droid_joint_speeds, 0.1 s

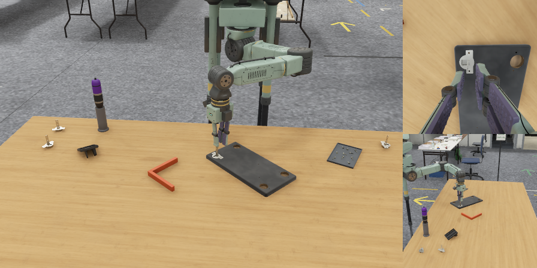R joints -44 96 88 102 -96 -91 -102, 730 -60 83, 0 0 -100, -70 71 0, 18. Torso joints 621. Base. Camera 1912 12 788, -86 -10 -50, -11 99 -1

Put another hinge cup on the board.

[-0.44, 0.02, -0.05, 0.18, -0.03, -0.02, 0.25, 0.52, 0.008, 0.000, 0.000, 0.00]
